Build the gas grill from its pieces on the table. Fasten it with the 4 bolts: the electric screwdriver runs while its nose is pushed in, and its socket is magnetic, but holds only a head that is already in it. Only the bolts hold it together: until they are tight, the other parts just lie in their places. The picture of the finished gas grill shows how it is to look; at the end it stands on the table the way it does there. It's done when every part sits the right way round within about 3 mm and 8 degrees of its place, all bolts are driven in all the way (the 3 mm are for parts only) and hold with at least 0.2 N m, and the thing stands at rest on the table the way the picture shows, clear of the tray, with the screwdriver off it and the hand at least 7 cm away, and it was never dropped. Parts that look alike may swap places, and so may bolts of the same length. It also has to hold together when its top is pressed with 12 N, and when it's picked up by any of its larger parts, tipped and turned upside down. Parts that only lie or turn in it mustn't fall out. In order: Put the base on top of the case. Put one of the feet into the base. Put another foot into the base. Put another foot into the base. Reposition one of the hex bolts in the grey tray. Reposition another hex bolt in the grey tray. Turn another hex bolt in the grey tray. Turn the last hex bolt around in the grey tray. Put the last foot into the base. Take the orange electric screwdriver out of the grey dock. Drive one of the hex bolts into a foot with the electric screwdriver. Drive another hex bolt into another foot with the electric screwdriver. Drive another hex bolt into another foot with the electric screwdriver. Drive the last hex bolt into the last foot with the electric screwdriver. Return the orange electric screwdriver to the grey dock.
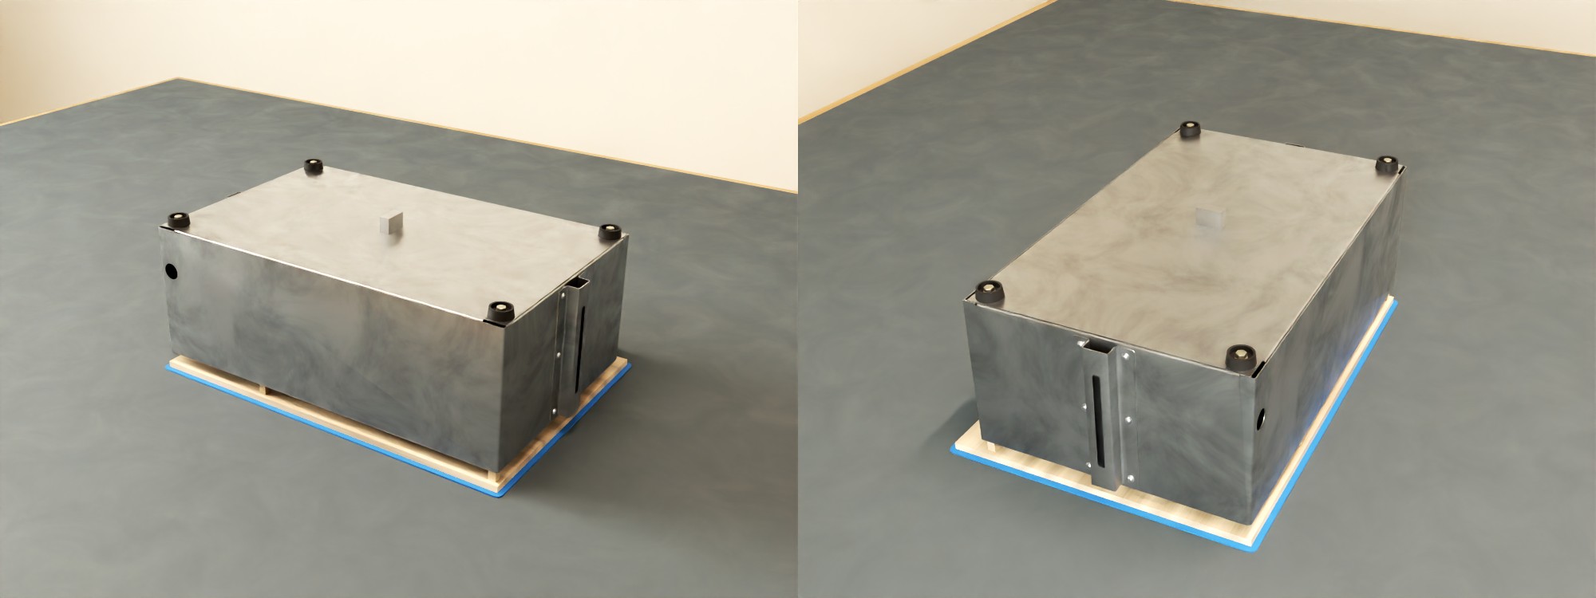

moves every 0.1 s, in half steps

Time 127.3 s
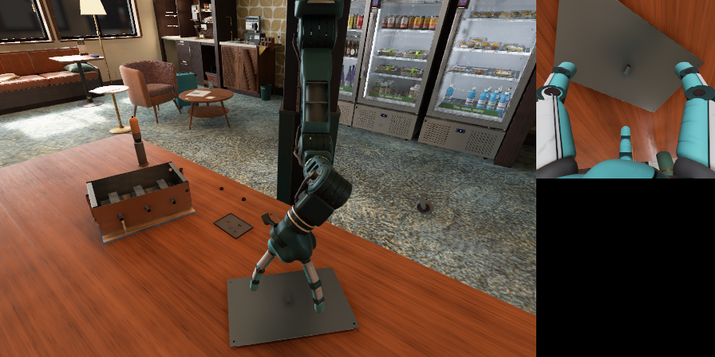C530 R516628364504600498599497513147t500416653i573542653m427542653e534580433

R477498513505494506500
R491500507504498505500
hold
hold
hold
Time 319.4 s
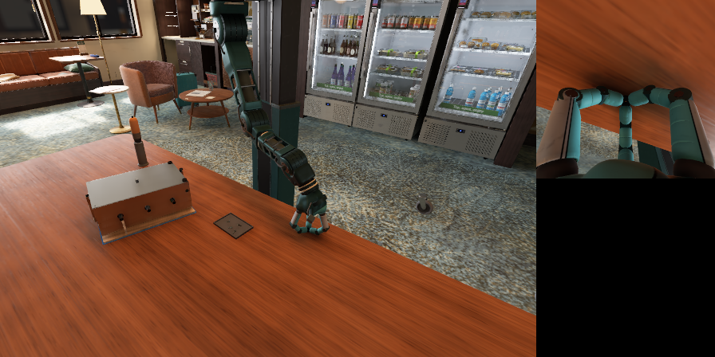C530 R536653435500600500422500562010t500487635i512507635m488507635e490585502

R498492501i491495493m509495493
R498488501t500505497m509495494
R500480500i491495494
R485474504502496499500m508495494
R462474513503490500500
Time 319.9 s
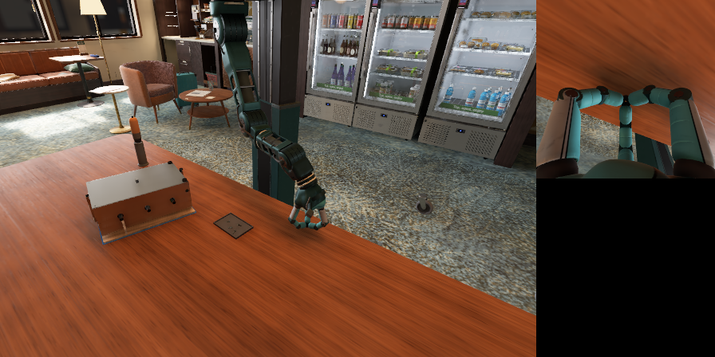C530 R534648435500600500420500560010t500487635i512507635m488507635e489586503

R435482521501486502500i492495494
R416488526500482500500
R406492529502480499500t500504497
R404492530503480500500m507496495
R407494531501482502500
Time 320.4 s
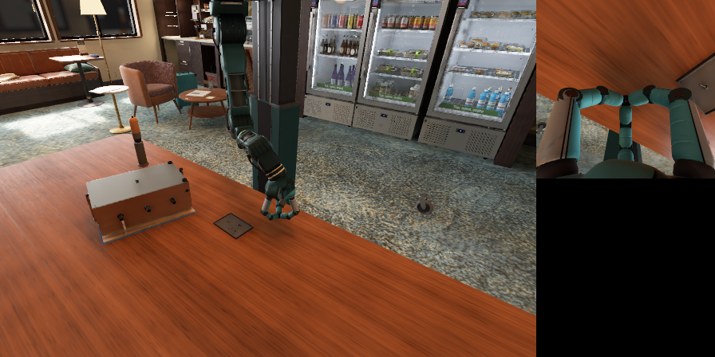C530 R510644443500600501411500545010t500487635i512507635m488507635e477592513

R407496531501482502500i493495495
R405498532501482502500
R406500533500482500500
R406500533500482500500
R408496532501480502500
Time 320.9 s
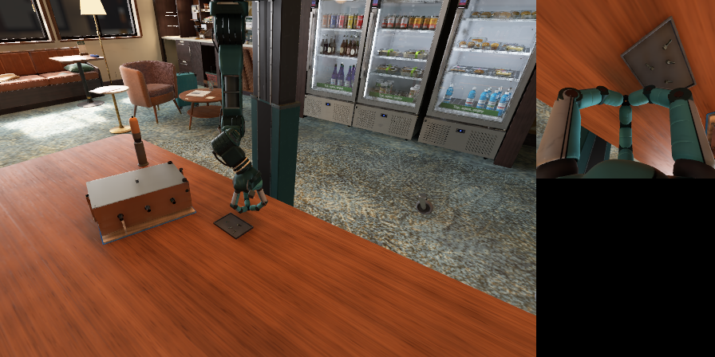C530 R484644452501600500404501529010t500487635i512507635m488507635e468595522

R422500527501482502500
R442514520501488502500
R466522512501494502500
R487522506
R497516500
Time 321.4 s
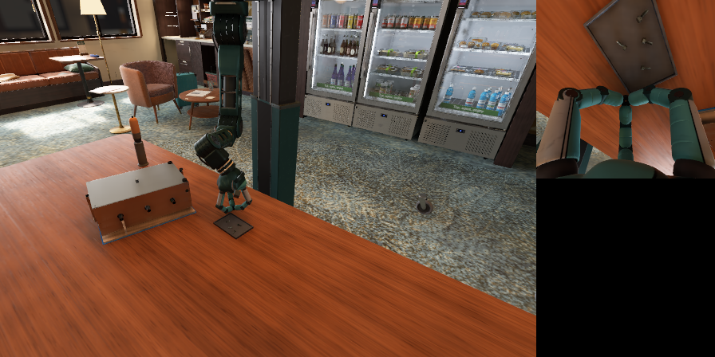C530 R473648456500600500402500521010t500487635i512507635m488507635e465596524

hold
R500502500
hold
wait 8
Ri493495494
Ri493495494
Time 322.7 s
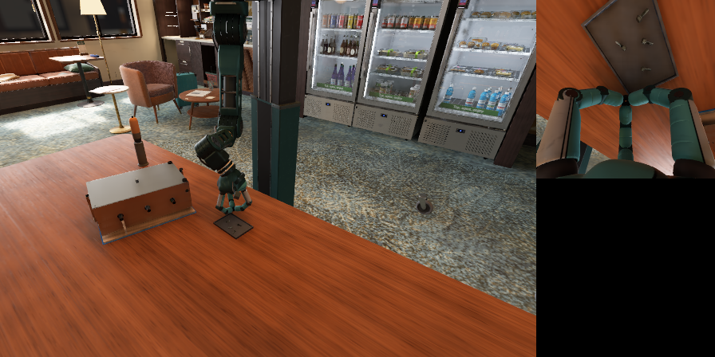C530 R473648455500600500402500521010t500487635i512507635m488507635e465596524

Ri493495494
Rm507495495
Rm507495495
Rm507495495
Rm507495495
Ri493495495m507495495
Ri493495495m507495495
Ri493495495m507495495
Rm507495495
Rm507495495
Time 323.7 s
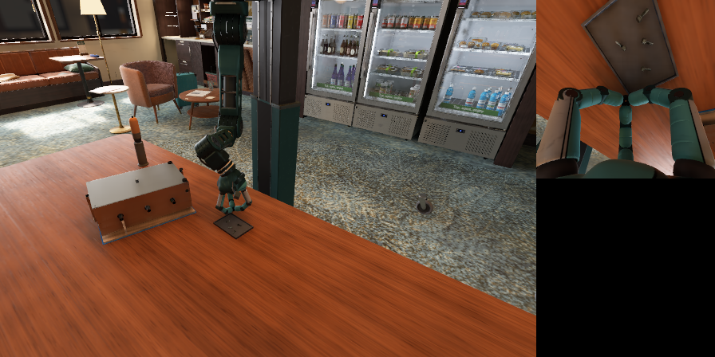C530 R473648455500600500402500521010t500487635i512507635m488507635e465596524

Rm507495495
Ri493495495m507495495
Ri493495495m507495495
Ri493495495m507495495
Ri493495495m507495495
Ri493495495m507495495
Rt500504498i493495495m507495495
R500506500i493495495m507495495
R499510498i493495494m507495495
R499512498i493495494m507495495
R499510498m506495495
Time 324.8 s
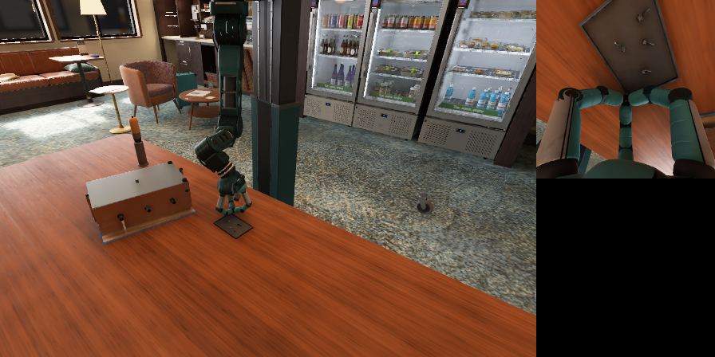C530 R473650455500600500402500521010t500487635i512507635m488507635e465596524

R500510500i494495495m506495495
R500508500i494495495m506495495
Ri494495495m506495495
Rt500502499i496497497m504497497
Rt500501500i499499500m501499500
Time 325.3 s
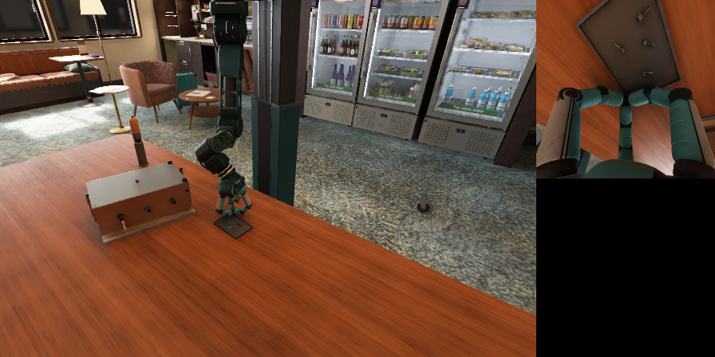C530 R473651455500600500402500521010t500487635i512507635m488507635e465596524

Rt500499500i501500500m499500500
Rt500498500i501501500m499501500
Rt500497500i502501500m498501500
Rt500497500i503502500m497502500
Rt500496500i504502500m496502500
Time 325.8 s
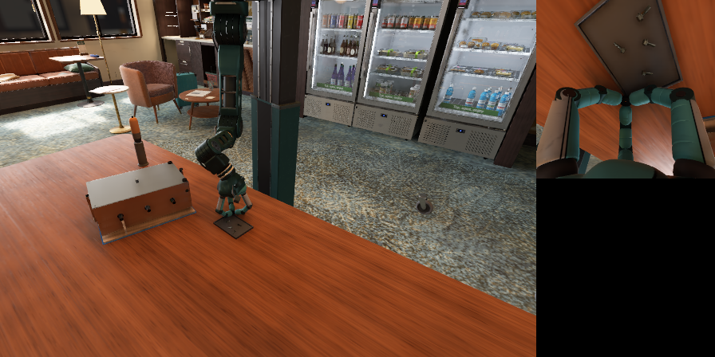C530 R473652455500600500402500521015t500484635i514508635m486508635e465596524

Ri503502500
Rt500497501i502501501m498501501
hold
hold
Rt500499501i501501501m499500501
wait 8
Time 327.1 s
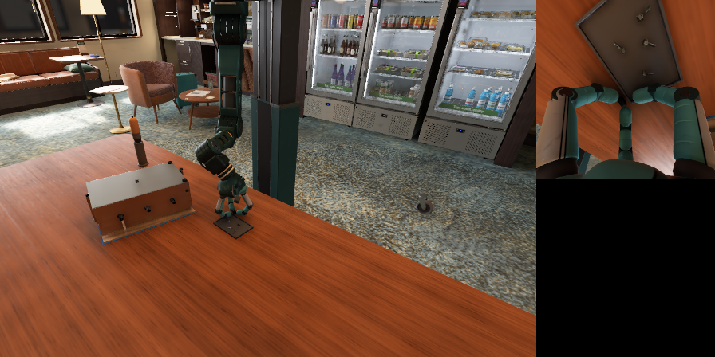C530 R473652455500600500402500521023t500480637i517510636m483510637e465596524

hold
Rt500498500i502501500m498501500
R502498503t500496500i503502501m497502500
R505496506t500498500i502501500m498501500
R509496508t500494500i505503500m494503500
R512496511i505503500
R513496513
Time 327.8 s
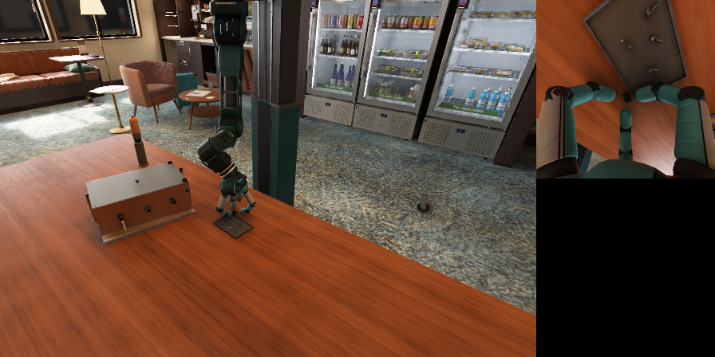C530 R474651457500600500402500521035t500474637i522513636m478513637e466596526

R512496511
R512494511t500499500
R510492513
R511496514
R513500513
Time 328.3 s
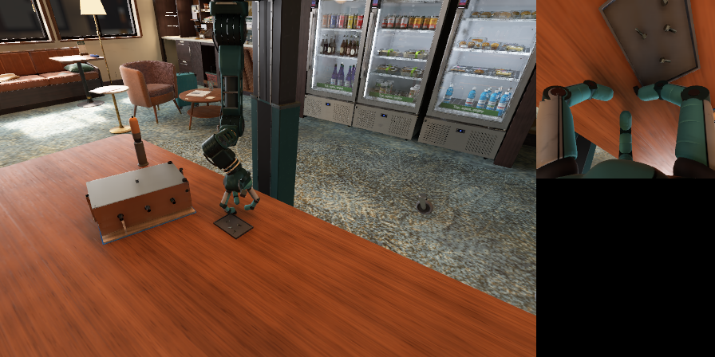C530 R478649460500600500402500521040t500472637i525514637m476514637e467597530

R513504513
R513504513
R509498508
R504490505t500501500i499500500
R501490502500504500500
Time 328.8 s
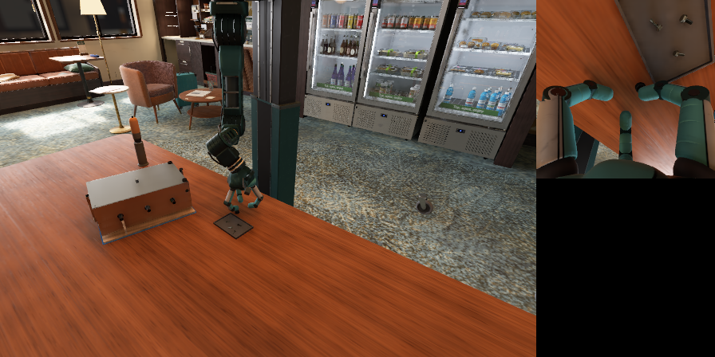C530 R480649463500600500402500521039t500472637i525514637m476514637e467597533

R499494498500512500500t500503500i498499500m502499500
R496498495501522502500t500502499i497498499m503498499
R495500494501530502500t500506497i492496496m508495496
R495498494500534500500t500510494i486492491m514492491
R492496493498536501500t500512494i485491490m516491490
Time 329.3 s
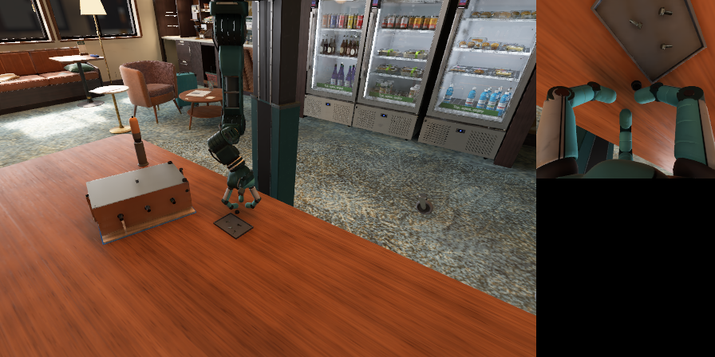C530 R479648462500600501409499543024t500478634i517510633m483510633e467597535

R492498493498536501500t500513493i484491489m516491489
R493500495500536500500t500509497i491495495m510494495
R494498492500536500500t500503501i496498501m503498501
R494498492498536501500t500492508i509505510m491505509
R493500495498536501500
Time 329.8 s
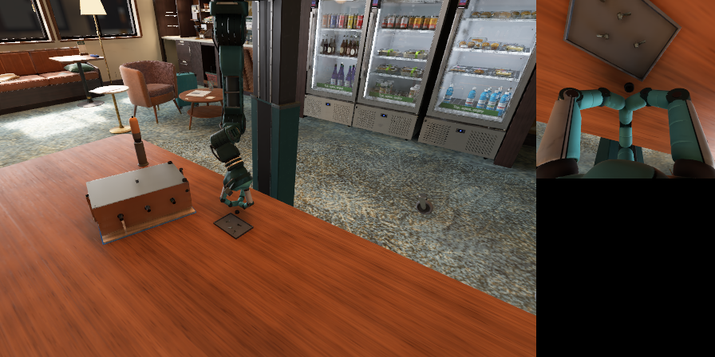C530 R477648460499600501430499571003t500489631i508505630m492505630e467598538

R493500495500536500500t500493505
R493500495499534498500t500497502i504502502
R493502495499530498500
R496508498500520500500
R499516498
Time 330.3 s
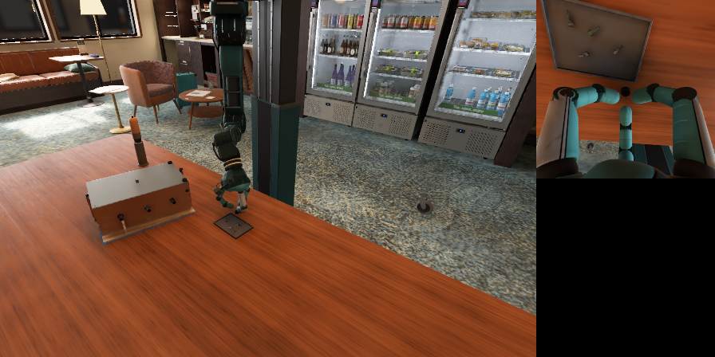C530 R476648459500600501453499588020t500481636i516509637m484509636e468598540

R500512500
R500504500
hold
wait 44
R500502500
R499504498
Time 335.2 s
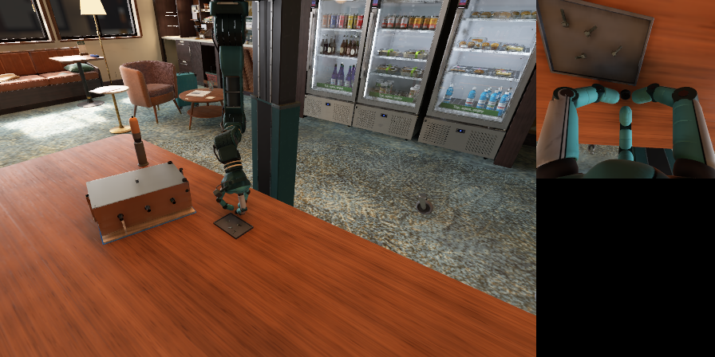C530 R476650459500600501453499588020t500481637i516509637m484509636e468598540

R499506498
R499508498
R500510500
R500512500
R500510500
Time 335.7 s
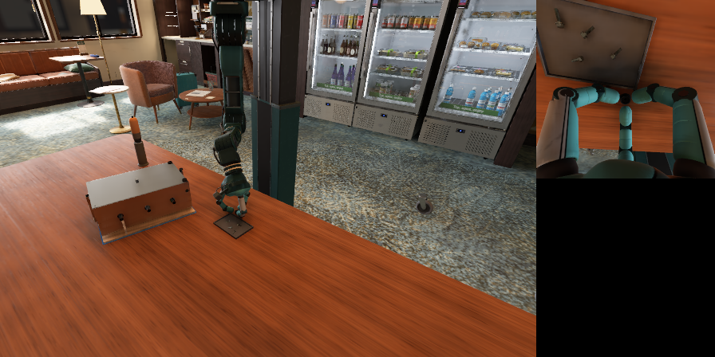C530 R476653459500600501453499588020t500481637i516509637m484509636e468598540

R500508500
R500506500
hold
R500506500500502500500i499500500
Rt500504500i497498500m503498500
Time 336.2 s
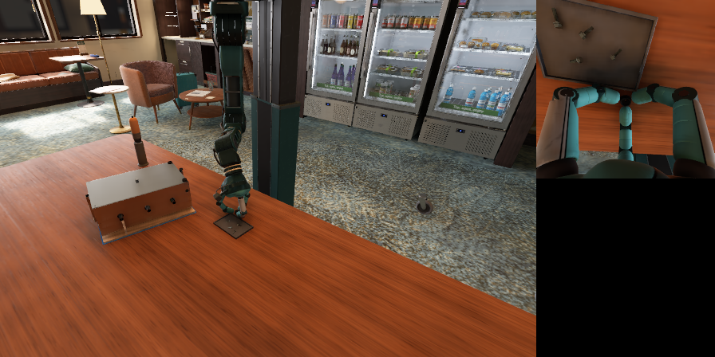C530 R476653458500600500454500589020t500482636i516509636m484509636e468598540

Rt500505501i496498501m504498501
hold
Rt500504498i494497497m506497497
Rt500508493i487493490m512493490
Rt500508493m512493490
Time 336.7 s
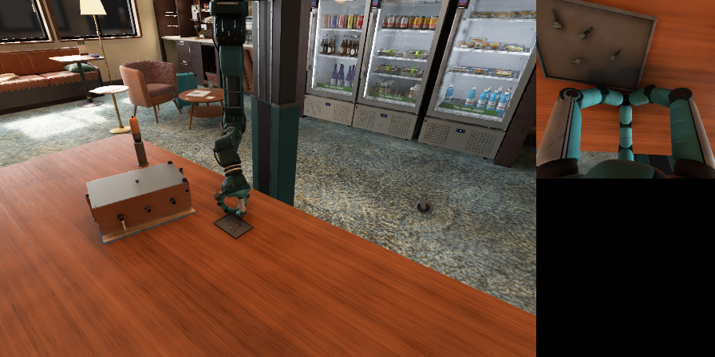C530 R476654458500600500454500589011t500487635i513507635m488507635e468598540

Rt500507495i489494492m511494492
Ri490494493m510494493
Rt500506496
Ri491495493m509495493
Ri491495494m509495494
Rt500505497
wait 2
Ri492495494m508495494
hold
R501500502
R501498502
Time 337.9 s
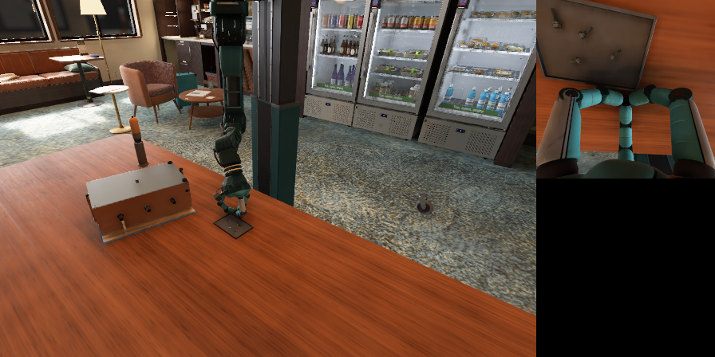C530 R476653458500600500454500589011t500487635i513507635m488507635e468598540

R500496500
R498492501
R498490501
R500486500
R499478498t500504497
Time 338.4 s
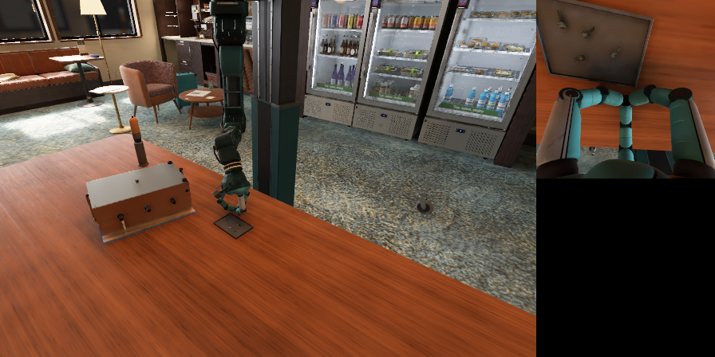C530 R476651459500600500454500589011t500487635i513507635m488507635e468598540

R485464491501502502500
R467452481501506502500
R447446468501512502500
R433448461502516503500
R424454456501518504500
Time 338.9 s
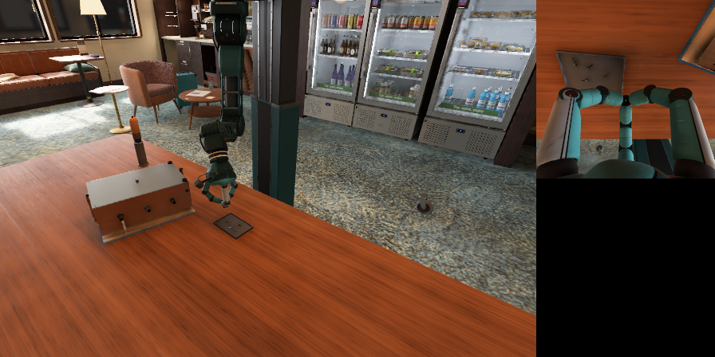C530 R463637451498600501463498593011t500487635i512507635m488507635e466597531

R421458453502516503500
R421460455501516502500
R420458457501516502500
R418460461501516502500
R415462463500514500500
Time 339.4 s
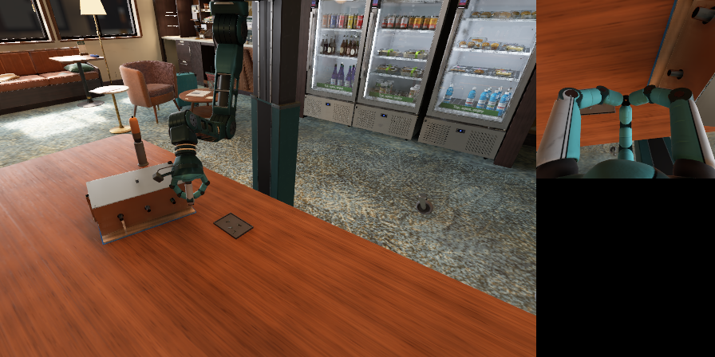C530 R440626439498600503478497597011t500487635i512507635m488507635e459593514

R411464466500514500500
R408466471500516503500
R406470475500516503500
R405474476500516500500
R403480477500518500500
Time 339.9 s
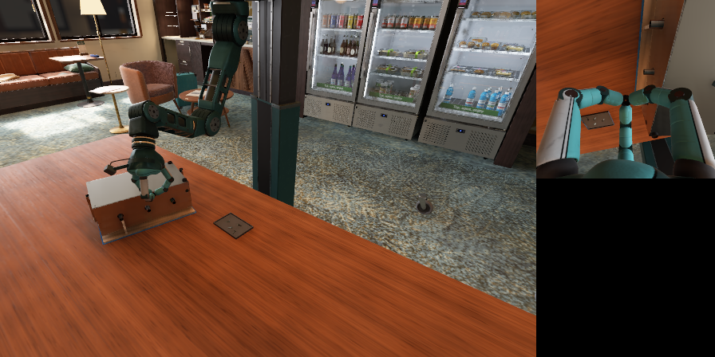C530 R414618431498600503493497600011t500487635i512507635m488507635e446584501

R403484480498518501500
R402484483498518501500m508495494
R402484486498520501500
R400486487497520500500
R401490492497518500500
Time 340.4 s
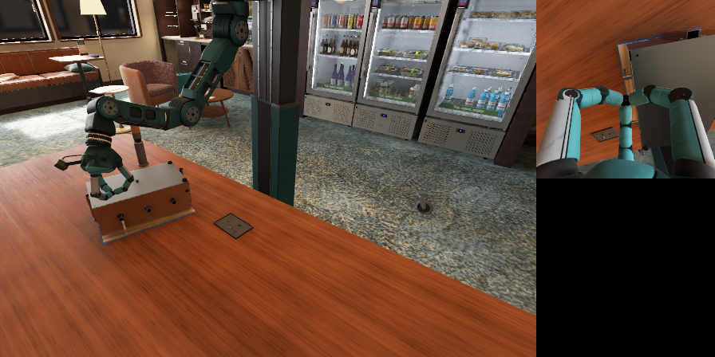C530 R387614426500600503511497599011t500487635i512507635m488507635e431572493

R418500493496516501500
R439514494496512501500
R466520496497508500500
R489520499
R500514500
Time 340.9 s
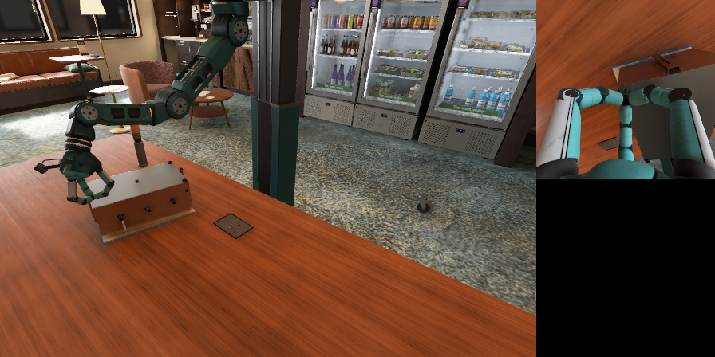C530 R376618425501600501519499598011t500487635i512507635m488507635e422565491

hold
hold
R500500500498500501500
hold
hold
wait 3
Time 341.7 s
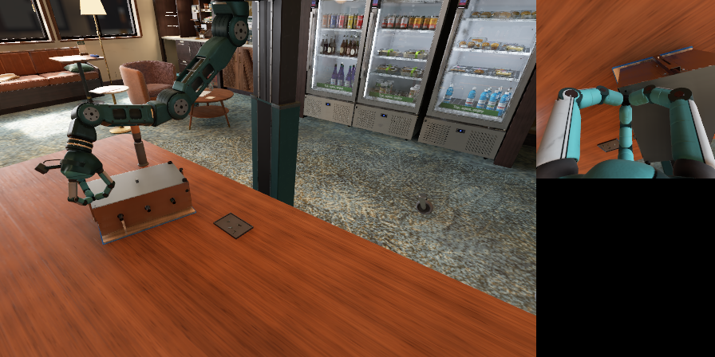C530 R376618425500600500519500598011t500487635i512507635m488507635e423566492

Rm507495494
Rm507495494
Rm508495494
Rm508495494
Rm508494494
Rm508494494
Rm508494494
Rm507494494
Rm507494494
Rm507494494
Rm507494494
Rm507494494
Rm507494494
Rm507494494
Rm507494494
Rm507494494
Rm507494494
Rm507494494
Ri493495495m507494494
Ri493495495m507494494
Ri493495495m507494494
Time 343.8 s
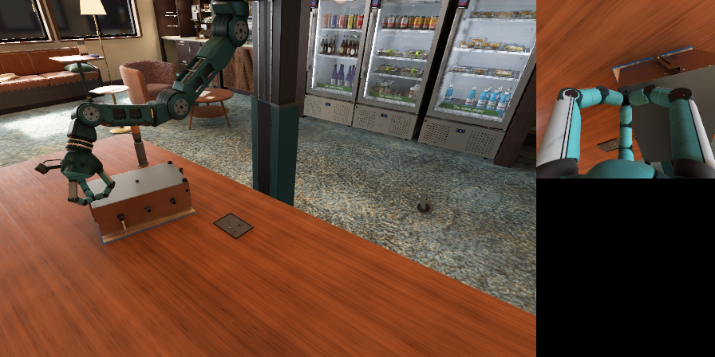C530 R376618425500600500519500598011t500487635i512507635m488507635e423566492

Ri493495494m507494494
R500506500i493495494m507494494
R499512498i493495495m507494494
R499516498i493495495m507494494
R500516500i493495495m507494494
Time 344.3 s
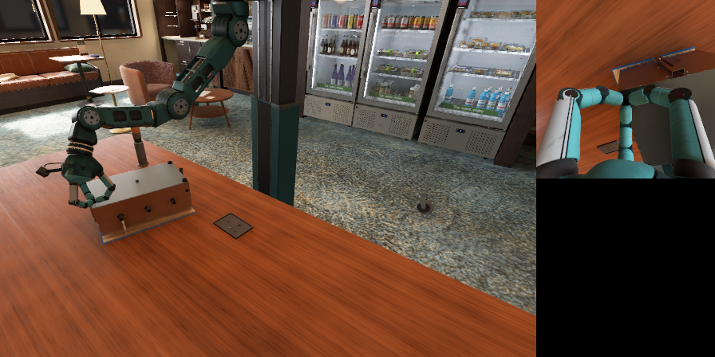C530 R376621425500600500519500598011t500487635i512507635m488507635e423565492

R500514500i493495495m507494494
R500510500i493495495m507494494
R500508500i493495495m507494494
R500508500i493495494m507494494
Ri493495494m507494494
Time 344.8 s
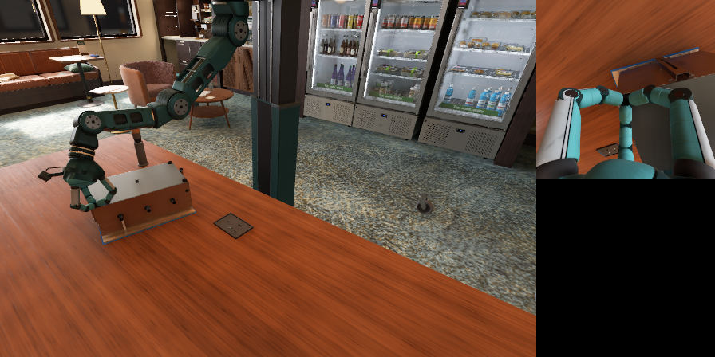C530 R375624425500600500519500598010t500487635i512507635m489507635e423566492

Rt500503498i495496496m505495496
Rt500501499i499499499m501499499
Rt500499501i501501501m499501501
Rt500498501i502501501m498501501
Rt500498500
Rt500497500m498501500
